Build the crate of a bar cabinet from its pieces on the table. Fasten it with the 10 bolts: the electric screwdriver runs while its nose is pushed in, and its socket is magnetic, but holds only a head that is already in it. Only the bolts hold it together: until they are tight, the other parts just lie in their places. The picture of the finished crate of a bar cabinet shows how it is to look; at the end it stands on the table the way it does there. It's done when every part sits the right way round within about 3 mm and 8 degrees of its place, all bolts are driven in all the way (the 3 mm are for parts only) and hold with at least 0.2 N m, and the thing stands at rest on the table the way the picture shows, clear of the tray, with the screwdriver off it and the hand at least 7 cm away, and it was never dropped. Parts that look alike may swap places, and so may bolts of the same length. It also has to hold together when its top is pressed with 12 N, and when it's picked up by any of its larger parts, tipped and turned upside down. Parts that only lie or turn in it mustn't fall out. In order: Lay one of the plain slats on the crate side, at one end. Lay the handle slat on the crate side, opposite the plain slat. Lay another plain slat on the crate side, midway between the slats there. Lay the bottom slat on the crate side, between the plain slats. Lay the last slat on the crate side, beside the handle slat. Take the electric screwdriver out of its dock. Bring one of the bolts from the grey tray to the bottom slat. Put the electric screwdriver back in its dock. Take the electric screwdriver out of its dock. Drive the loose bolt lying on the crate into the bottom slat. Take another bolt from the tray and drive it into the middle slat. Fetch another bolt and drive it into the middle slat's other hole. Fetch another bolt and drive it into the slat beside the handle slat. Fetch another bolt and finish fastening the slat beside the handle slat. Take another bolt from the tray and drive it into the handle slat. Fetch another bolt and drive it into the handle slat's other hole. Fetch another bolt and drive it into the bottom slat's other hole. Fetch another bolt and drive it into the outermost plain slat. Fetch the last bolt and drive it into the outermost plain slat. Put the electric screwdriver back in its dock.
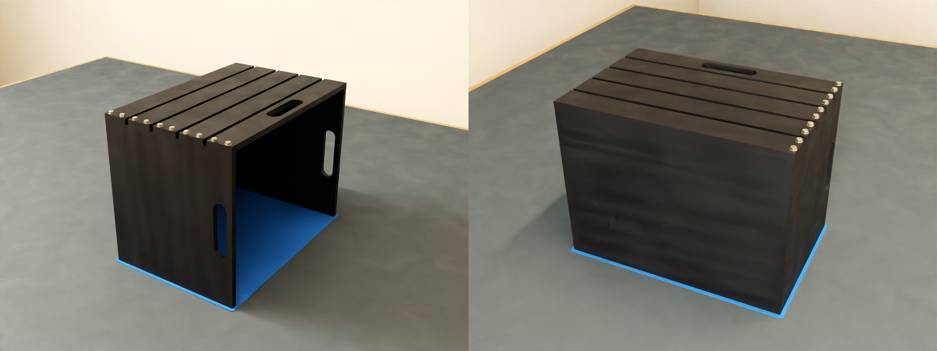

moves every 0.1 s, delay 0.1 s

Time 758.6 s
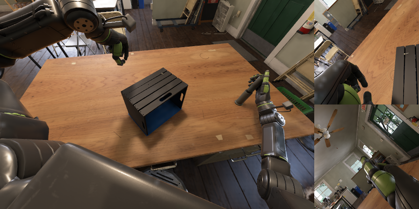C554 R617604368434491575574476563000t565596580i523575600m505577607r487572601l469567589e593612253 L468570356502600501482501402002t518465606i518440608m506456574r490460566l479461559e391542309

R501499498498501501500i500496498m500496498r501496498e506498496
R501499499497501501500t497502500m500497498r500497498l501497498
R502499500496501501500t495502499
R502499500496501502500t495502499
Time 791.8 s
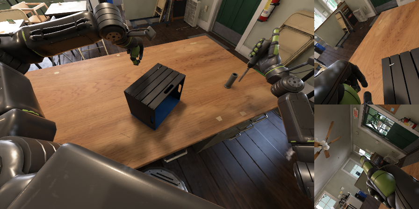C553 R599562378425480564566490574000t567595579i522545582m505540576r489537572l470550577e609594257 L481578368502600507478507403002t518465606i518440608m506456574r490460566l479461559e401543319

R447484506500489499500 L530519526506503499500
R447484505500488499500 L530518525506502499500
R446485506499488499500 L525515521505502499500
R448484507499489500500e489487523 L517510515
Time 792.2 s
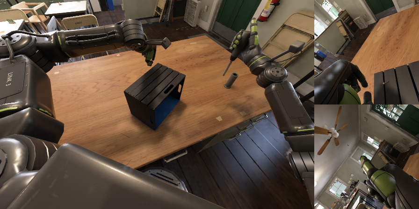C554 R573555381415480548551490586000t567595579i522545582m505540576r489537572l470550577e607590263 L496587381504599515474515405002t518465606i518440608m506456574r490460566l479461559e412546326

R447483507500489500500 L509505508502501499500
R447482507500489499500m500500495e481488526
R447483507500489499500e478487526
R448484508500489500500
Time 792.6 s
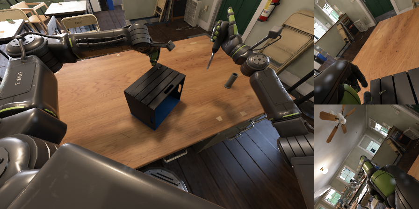C554 R550548384408480533536490593000t567595579i522545582m505540576r489537572l470550577e601585273 L499589384505598517473517405002t518465606i518440608m506456574r490460566l479461559e416547329

R448486508500489500500e471488526
R448485508500489499500
R451486506500489499500
R454488503500490499500
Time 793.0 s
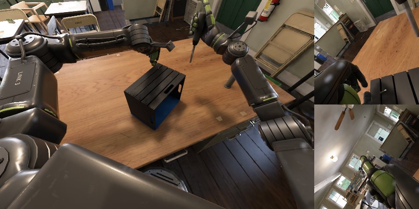C554 R527543387404480517519490598000t567595579i522545582m505540576r489537572l470550577e589580284 L499589384505598517473518405002t518465606i518440608m506456574r490460566l479461559e416547328

R465496501500493499500
R477505501500496500500
R490510501500498500500
R497509499
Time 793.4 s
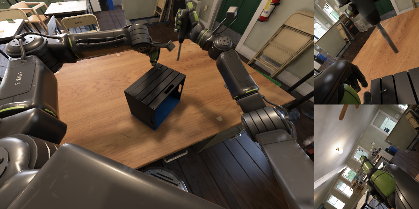C554 R514543389402480508510490599000t567595579i522545582m505540576r489537572l470550577e577578290 L499589384505598517473518405002t518465606i518440608m506456574r490460566l479461559e417547328

R501504498
hold
hold
hold
hold
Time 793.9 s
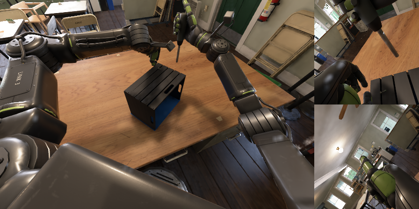C554 R513545389402480507510490599000t567595579i522545582m505540576r489537572l470550577e576579290 L499589384505598517473518405002t518465606i518440608m506456574r490460566l479461559e417547328

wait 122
L503503499500502500500
L507508499500505500500
L510513499500508500500
L510517500500509500500
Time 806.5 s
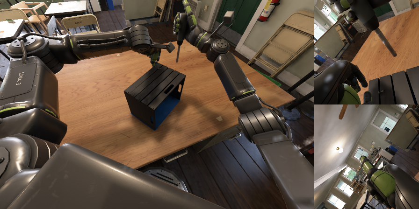C554 R513545389402480507510490599000t567595579i522545582m505540576r489537572l470550577e576579290 L500591384506598517469517406002t518465606i518440608m506456574r490460566l479461559e417548329

L508517499500506500500
L504514498
R500498498 L502509498e501502500
Re500497501 L500505498
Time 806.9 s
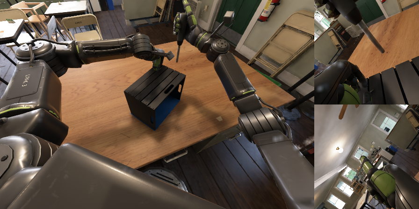C554 R513545389402480507510490599000t567595579i522545582m505540576r489537572l470550577e576579290 L504598384507599516462517409002t518465606i518440608m506456574r490460566l479461559e418552329

Le500500500
L499502498500500500500
Rt496502501m500500496r499500497
Rt498501500i500499497m500500496r500500497l500499499
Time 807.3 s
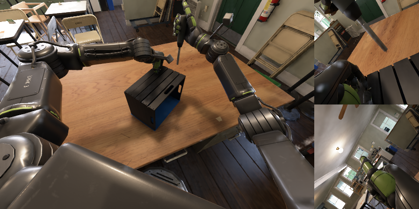C554 R513546389402480508510490599000t566594579i522545581m505539573r489537570l470550576e576579290 L503601384507599516462517409002t518465606i518440608m506456574r490460566l479461559e418553329

Rr500500497 Lt500496501i500505500
Ri500499497m500500496r500500497
Ri500499497l500499499 Lt500496501i501505500
Rm500500496r500500497 Lt500501501
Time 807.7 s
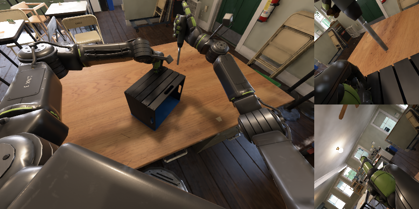C554 R513546389402480507510490599000t566595579i522544580m505538571r489536568l471549576e575580290 L503601384507598516462518409000t517462606i518444608m506456574r490460566l479461559e417553329

Rt496502500i500499496 Lt500501499i500503498m500500499r500500499
Ri500499497m500500496r500500497l500499499 Li500503497m500500497r500500497l500500498
Rt500500501i500499497 Lt501498499i501504498
Ri500499497r500500497l500499499 Lm500500497r500500497l500500497
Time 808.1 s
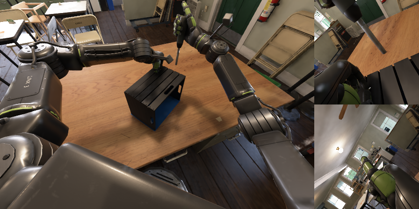C554 R513546389402480507510490599000t564596579i522543577m505537568r489535566l471548575e575580290 L503601385507598516462518409000t517463606i519445608m506456573r490460565l479461559e417553329

Ri500499497m500500496r500500497l500499499 Lm500500497r500500497
Ri500499497 Lt500498499m500500497l500499498
Ri500499497r500500497l500499499 Lm500500497r500499498
Ri500499497m500500496l500499499 Ll500499499
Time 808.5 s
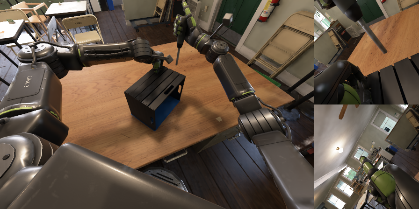C554 R513546389402480507510490599000t567594580i522542575m505536566r489534564l471547574e576580290 L503601384507598516462518409000t518462606i519445608m506456569r490460561l479461556e417553329

Ri500499497r500500497
Ri500499497l500499499 Ll500500499
Ri500499497r500500497
Ri500499497m500500496l500499499
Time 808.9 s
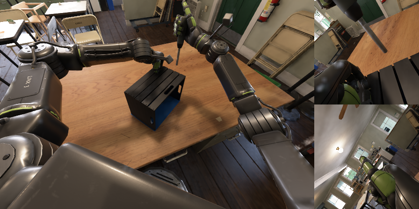C554 R513546389402480507510490599000t567594580i522541574m505536564r489533563l471546573e576580290 L503601384507598516462518409000t517462605i519446608m506456567r490459560l479460555e417553329

hold
Ri500499497r500500497l500499499
hold
Ri500499497
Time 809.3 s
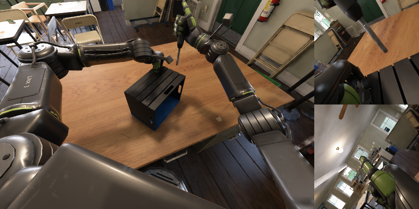C554 R513546389402480507510490599000t567594580i522541574m505535563r489533562l471545573e576580290 L503601384507598516462518409000t517462605i519446608m506456567r490459560l479460554e417553329

Rm500501496l501499499
Ri500499497r500500497 L500498498
L500495498
Rl500499498 L501490498
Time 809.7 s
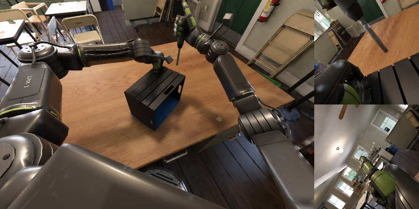C554 R513546389402480507510490599000t567594580i522540573m505535563r489532562l472544572e576580290 L503601384507598516462517409000t517462605i519446608m506456567r490459560l479460554e417553329

Ri500500496 L501487498
Rr500501497 L501487498
Rm500501496 L500488499
L500492499
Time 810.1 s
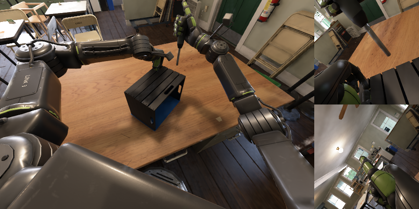C554 R513546389402480507510490599000t567594580i522540573m505535563r489532561l472543572e576580290 L503597384507598516462518409000t517462605i519447608m506456567r490459560l479460554e417552329

hold
hold
hold
hold
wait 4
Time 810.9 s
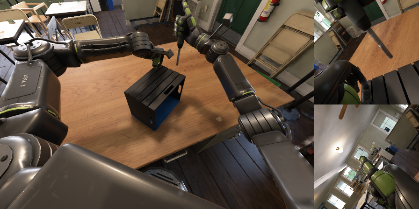C554 R513546389402480507510490599000t567594580i522540573m505535563r489532561l472543572e576580290 L503596384507598516462518409000t517462605i519447608m506456567r490459560l479460554e417551329

hold
hold
hold
hold
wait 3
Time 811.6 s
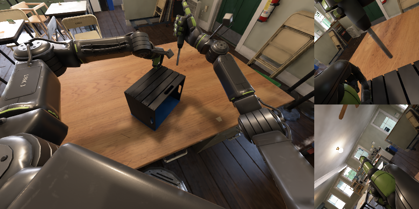C554 R513546389402480507510490599000t567594580i522540573m505535563r489532561l472543572e576580290 L503596384507598516462518409000t517462605i519447608m506456567r490459560l479460554e417551329

hold
hold
hold
hold
Li500502499
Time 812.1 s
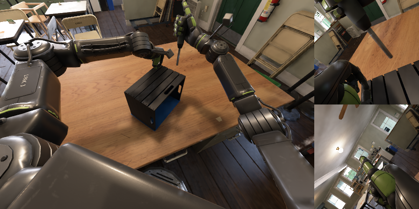C554 R513546389402480507510490599000t567594580i522540573m505535563r489532561l472543572e576580290 L503596384507598516462518409000t517462605i520448607m506456567r490459560l479460554e417551329

hold
hold
hold
Lt500498499
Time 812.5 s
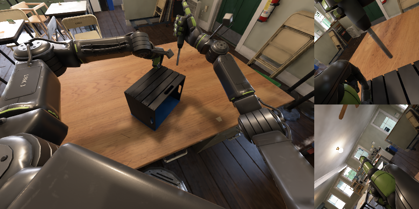C554 R513546389402480507510490599000t567594580i522540573m505535563r489532561l472543572e576580290 L503596384507598516462518409000t517462605i519448607m506456567r490459560l479460554e417551329

hold
hold
hold
hold
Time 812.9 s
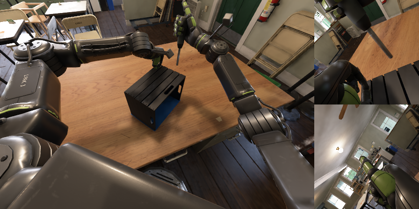C554 R513546389402480507510490599000t567594580i522540573m505535563r489532561l472543572e576580290 L503596384507598516462518409000t517462605i519448607m506456567r490459560l479460554e417551329

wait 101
Li500501500
hold
hold
Lt501498500i501502499
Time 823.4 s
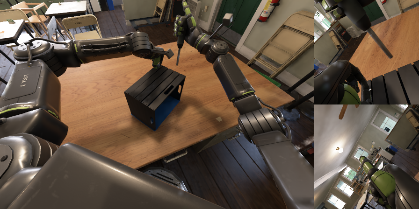C554 R513546389402480507510490599000t567594580i522540573m505535563r489532561l472543572e576580290 L503596384507598516462518409000t517461605i519448608m506456567r490459560l479460554e417551329

hold
Li500502499
hold
Li500502499
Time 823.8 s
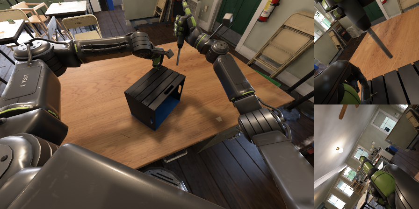C554 R513546389402480507510490599000t567594580i522540573m505535563r489532561l472543572e576580290 L503596384507598516462518409000t518460605i519449607m506456567r490459560l479460554e417551329

hold
hold
hold
Lt500498500
hold
hold
hold
hold
Li500503499
hold
hold
Lt500498499
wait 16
R504498498 L502498498499499500500
R501498498 L501499498500500500500
